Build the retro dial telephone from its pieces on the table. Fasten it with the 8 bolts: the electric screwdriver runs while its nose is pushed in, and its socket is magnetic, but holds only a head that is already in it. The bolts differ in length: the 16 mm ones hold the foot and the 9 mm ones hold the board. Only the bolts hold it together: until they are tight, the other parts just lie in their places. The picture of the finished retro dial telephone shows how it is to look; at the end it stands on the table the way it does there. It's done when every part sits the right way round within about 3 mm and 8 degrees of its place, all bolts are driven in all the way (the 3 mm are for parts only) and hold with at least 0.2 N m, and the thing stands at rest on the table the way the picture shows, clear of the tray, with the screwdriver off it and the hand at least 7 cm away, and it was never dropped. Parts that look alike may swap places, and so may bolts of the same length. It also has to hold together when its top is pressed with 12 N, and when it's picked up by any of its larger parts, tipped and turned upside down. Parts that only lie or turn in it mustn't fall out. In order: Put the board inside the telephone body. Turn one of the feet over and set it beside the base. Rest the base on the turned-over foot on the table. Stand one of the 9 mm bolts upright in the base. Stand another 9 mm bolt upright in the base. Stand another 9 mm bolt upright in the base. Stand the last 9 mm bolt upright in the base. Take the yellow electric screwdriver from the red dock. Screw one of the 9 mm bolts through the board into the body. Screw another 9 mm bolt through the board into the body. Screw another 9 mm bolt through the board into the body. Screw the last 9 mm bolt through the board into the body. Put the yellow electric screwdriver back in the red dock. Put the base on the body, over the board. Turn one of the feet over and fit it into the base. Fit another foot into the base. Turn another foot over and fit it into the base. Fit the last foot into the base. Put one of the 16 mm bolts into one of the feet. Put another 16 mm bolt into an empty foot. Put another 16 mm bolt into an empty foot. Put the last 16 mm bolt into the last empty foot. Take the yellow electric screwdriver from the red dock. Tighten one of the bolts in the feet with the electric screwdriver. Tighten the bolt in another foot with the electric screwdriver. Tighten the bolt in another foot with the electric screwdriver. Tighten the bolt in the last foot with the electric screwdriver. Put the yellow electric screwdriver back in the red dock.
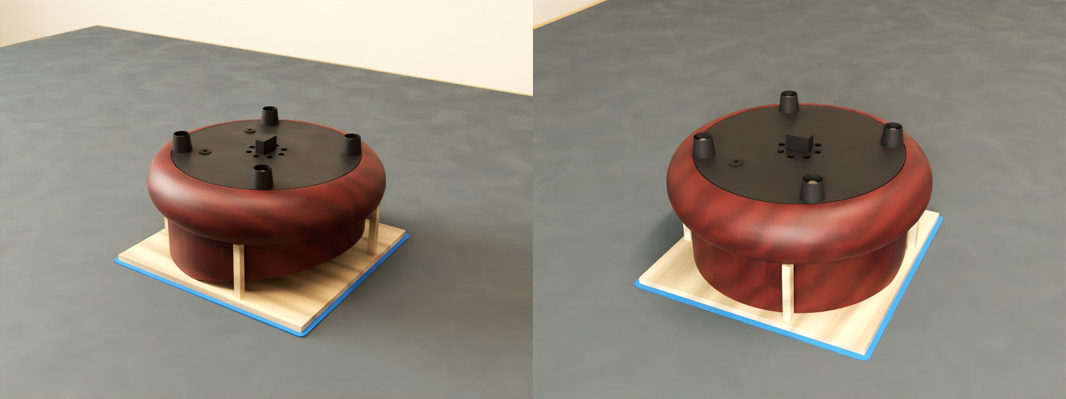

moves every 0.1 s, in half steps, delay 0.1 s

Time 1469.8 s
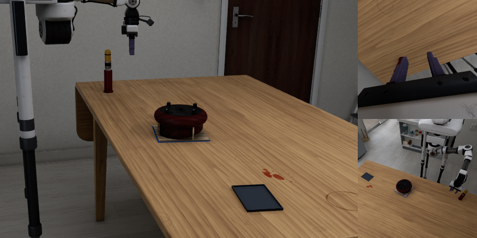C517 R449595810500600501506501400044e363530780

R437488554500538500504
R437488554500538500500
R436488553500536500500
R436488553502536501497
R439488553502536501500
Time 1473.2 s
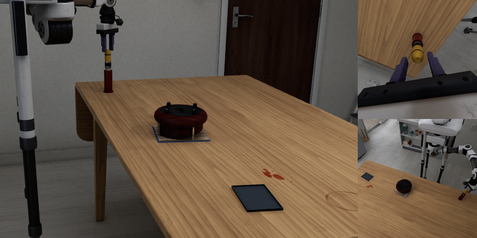C517 R422600833500600501453501412046e351539777

R503550500
R502552501
R500544500
R500532500
R500518500
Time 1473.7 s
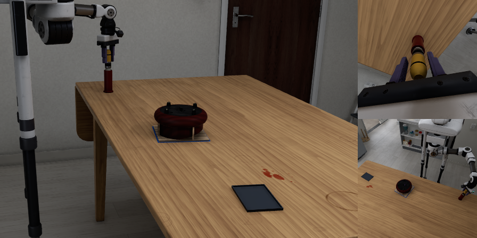C517 R422612833500600501453500412046e351545778

hold
hold
R500500500500500500471
hold
hold
hold
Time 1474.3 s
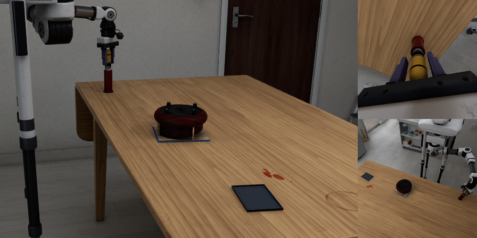C517 R422613833500600501453500412036e351545778

hold
hold
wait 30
R500494503
R500484503
R502464501
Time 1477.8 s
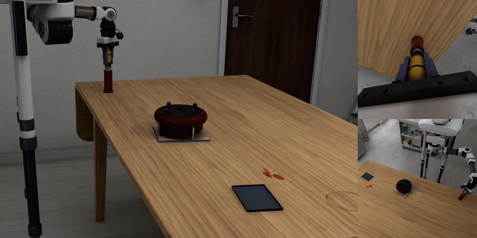C517 R422612833500600500453500412029e351545778

R500440497
R500426497
R500424500
R500422503
R500420503
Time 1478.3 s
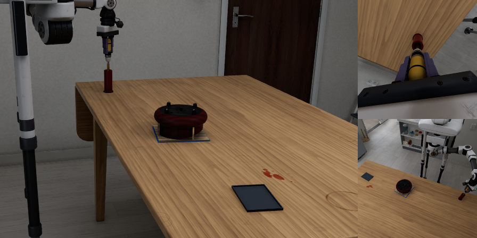C517 R422596833500600501453501412029e351536776

R509432484500504500500
R526456451500510500500
R541478425500516500500
R547490411500520500500
R550496406499520502500
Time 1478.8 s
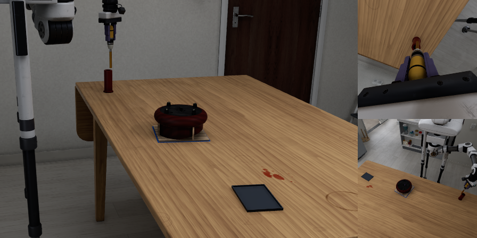C517 R428583822500600501445501416029e351530774

R548500404499520502500
R550500406500522500500
R550498406498522499500
R550496406498520499500
R550496406500520500500
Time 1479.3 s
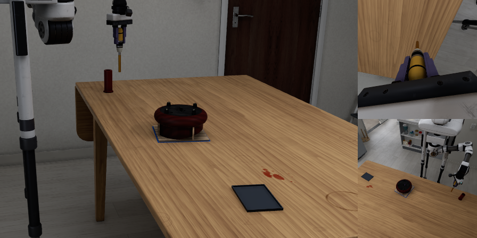C517 R442583797500600501430501428029e355527775

R550498406500522500500
R550496406498522499500
R550496406497520500500
R551496404499520502500e563514528
R552496403500520500500
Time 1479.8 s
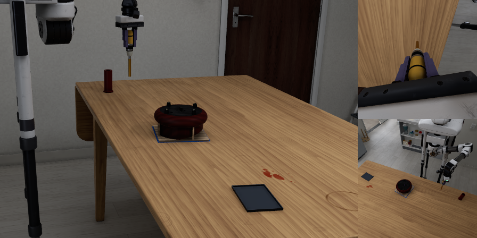C517 R455583772500600501418500443029e367526780

R553500405498522499500
R553500408498522499500
R551500407500520500500
R551496407500520500500e593496506
R550494406500520500500e601522511
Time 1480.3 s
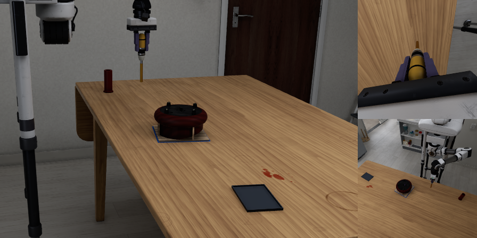C517 R470583747500600501408500460029e390524783

R549494407498520499500
R551496407498522499500
R551498404500522500500
R551498404500520500500
R550498406500520500500
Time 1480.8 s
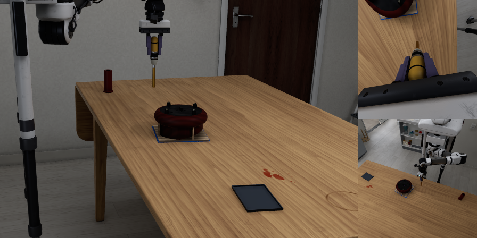C517 R484582721500600501402500478029e418525780

R548494404498520499500e603502460
R545494412498520499500e601528463
R540500426498516499500
R528508450500512500500e556520472
R514516475
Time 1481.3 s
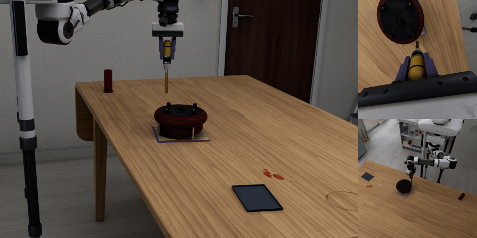C517 R496582699500600500400500495029e442528771

R504516493
hold
hold
hold
hold
hold
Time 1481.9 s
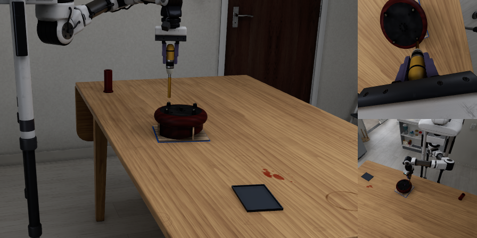C517 R497584697500600500400500496029e443530770

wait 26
R501502496
R499506489
R499510486
R499512489
R501508493
R500502497
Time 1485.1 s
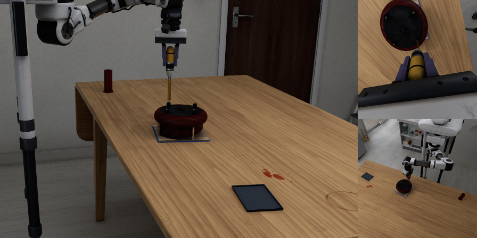C517 R497587695500600500400500496029e445530769

hold
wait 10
R500500500
R499500502
R499500502
R500500500
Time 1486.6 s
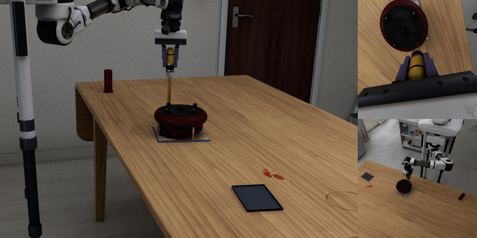C517 R497587695500600500400500496029e445531769

R500502497
R501502496
hold
R501500498501498498500
R500500497503484500500
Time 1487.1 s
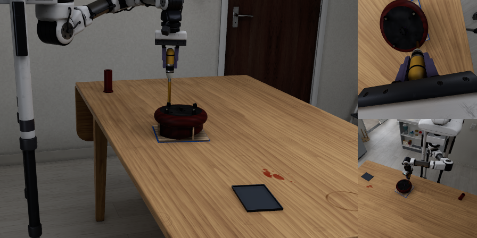C517 R497588694500600500400500496029e445531769

R501502496504470501500
R502502494507466501500
R502502491507466501500
R502500491506464500500
R504500493507464498500
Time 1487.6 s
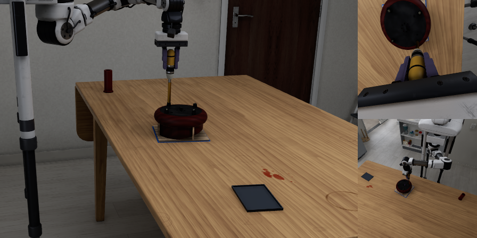C517 R497588693499600506405500470029e448526765

R504500493507464498500
R504500493507464498500
R501500496504466498500
R501500498503466497500
R500500500501464496500
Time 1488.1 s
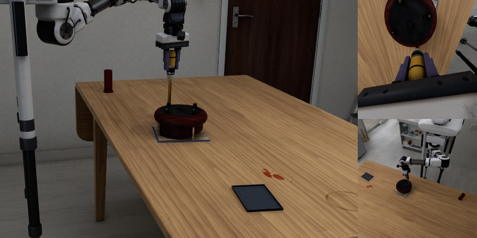C517 R498589691497599510420504441029e450521761

R500500500501464496500
R500500500501466496500
R500502500501466496500
R500500500500466494500
R500500500500464494500
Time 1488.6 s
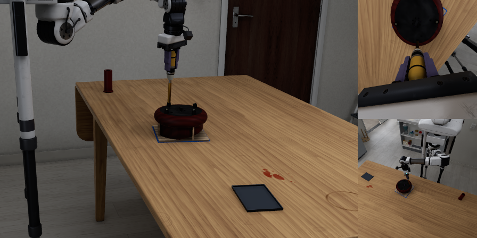C517 R498589691497599511443507418029e449518759

R502500501500464497500
R502502501500468497500
R499500504497482497500
R499500507494494498500
R498500509493500496500
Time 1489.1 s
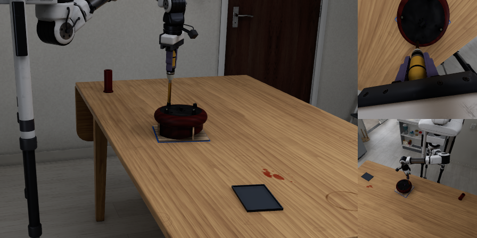C517 R498588692497600509466507406029e447516760

R498500509493500496500
R498502509494500498500
R498502509494500498500
R498500509494500498500
R498500509494500498500
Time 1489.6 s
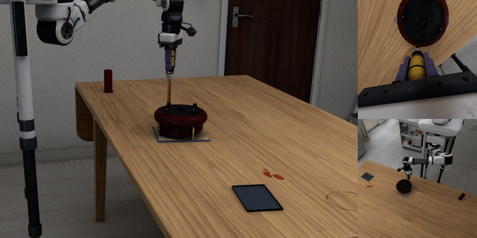C517 R497588694499600503466502406029e442518765

hold
R500500503498500499500
hold
hold
hold
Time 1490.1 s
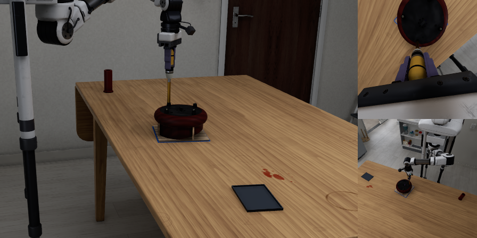C517 R497588695500600500466500406029e441519766

hold
Re498486496
hold
hold
hold
R500502500
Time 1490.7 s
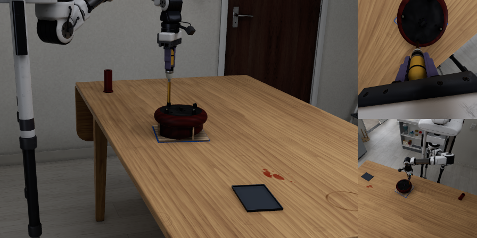C517 R497588695500600500466500406029e441517766

R500504500e505516504
R500506500e508526509
R502508501e509528508
R502508501e506526508
R500508500e508526507
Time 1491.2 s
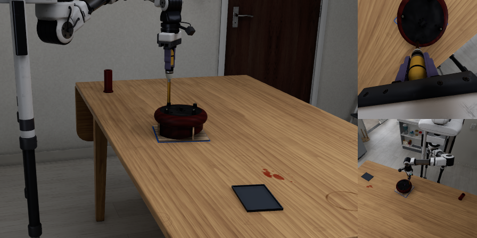C517 R497589695500600500466500406029e442522767

Re508526507
Re508524507
hold
R502508501
hold
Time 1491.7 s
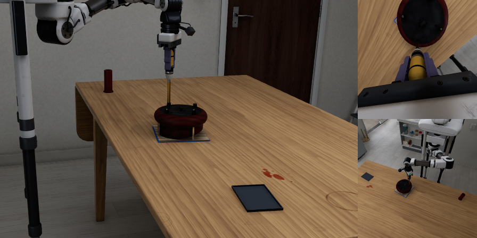C517 R497589695500600500466500406029e443526769

hold
hold
hold
R501508498
hold
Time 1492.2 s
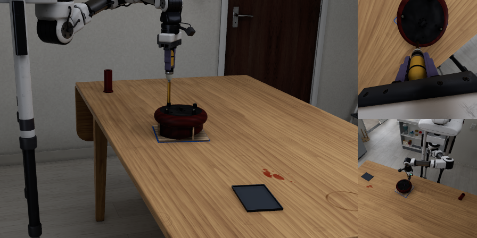C517 R497589695500600500466500406029e443526769

hold
hold
hold
hold
hold
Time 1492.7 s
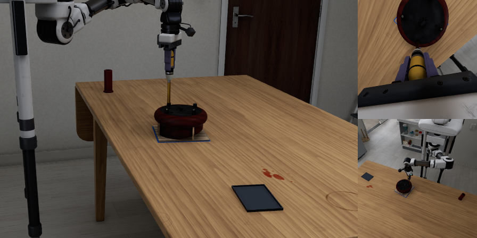C517 R497589695500600500466500406029e444526768

R500506500
R500508500
hold
hold
hold
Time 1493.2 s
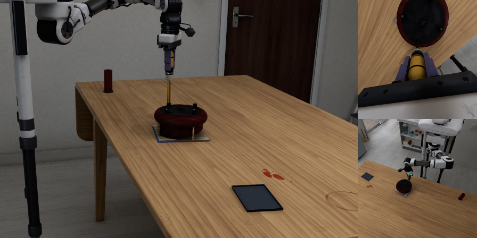C517 R497590695500600500466500406029e444526769

hold
hold
R502508501
hold
R502508501
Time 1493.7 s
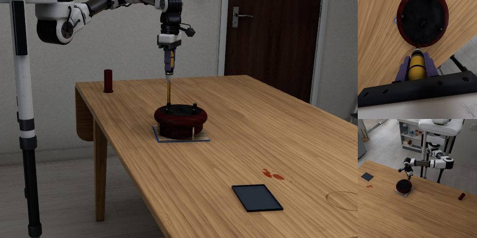C517 R497590695500600500466500406029e444527769

hold
hold
hold
hold
hold
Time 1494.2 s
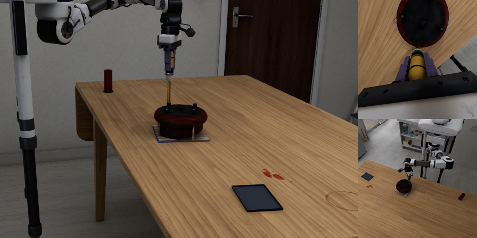C517 R497590695500600500466500406029e444527769

R500508500
hold
hold
hold
R501508498
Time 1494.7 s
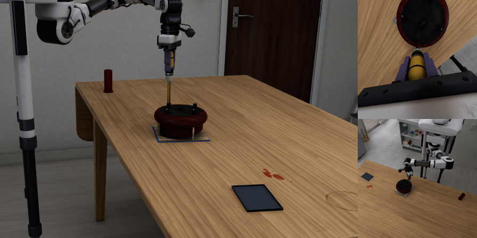C517 R497590695500600500466500406029e444527769

hold
R500508500
hold
hold
hold
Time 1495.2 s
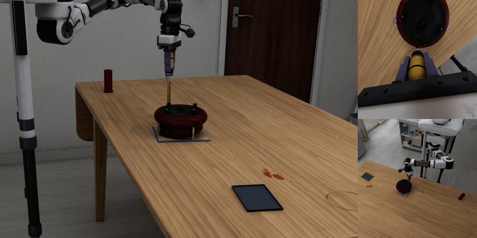C517 R497591695500600500466500406029e444527769

hold
hold
hold
hold
R500508500
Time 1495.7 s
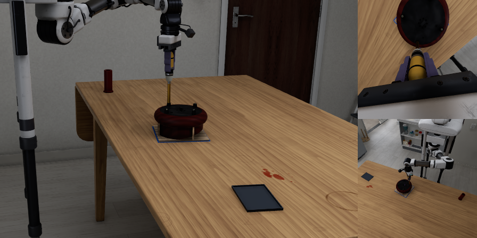C517 R497591695500600500467500406029e444527769

hold
R500508500
hold
hold
hold
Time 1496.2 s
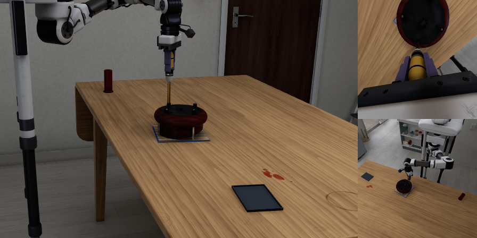C517 R497591695500600500467500406029e444527769

hold
hold
R500508500
hold
hold
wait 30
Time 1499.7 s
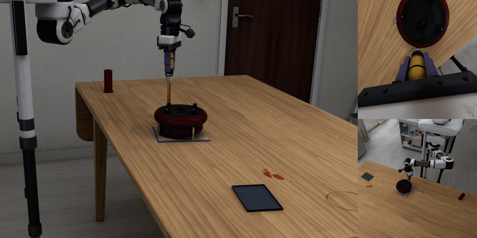C517 R497591695500600500466500406029e444527769

hold
hold
hold
hold
hold
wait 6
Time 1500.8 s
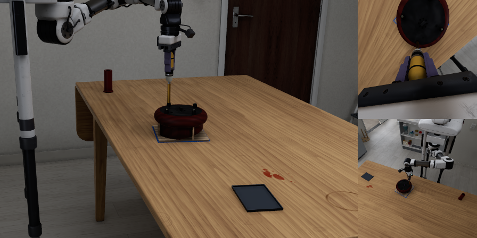C517 R497591695500600500466500406029e444527769

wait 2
R500506500
R500498500
R500490500
R499482502
R495472490
R492466472e515496486
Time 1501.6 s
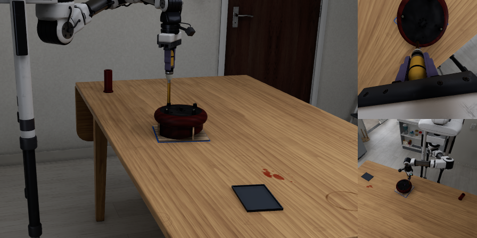C517 R496587695500600500466500406029e443525768

R489476451e537518479
R488490434
R487498426e548502460
R485502426
R487502439
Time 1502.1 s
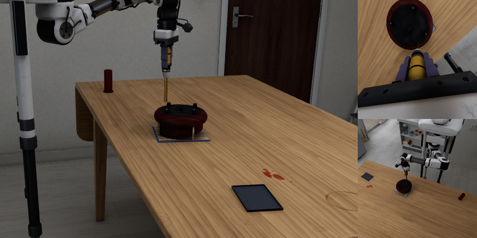C517 R493585678500600500466500406029e454527760

R491500458
R494498476
R498498490
hold
hold
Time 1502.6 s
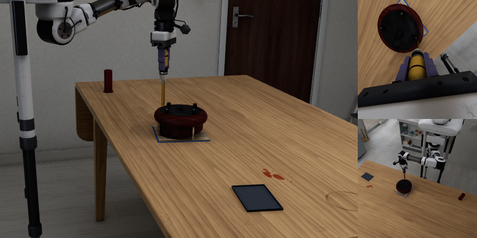C517 R492585672500600500466500406029e458526756

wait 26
R503500500
R507504498
R513506498
R515508497
R513508498
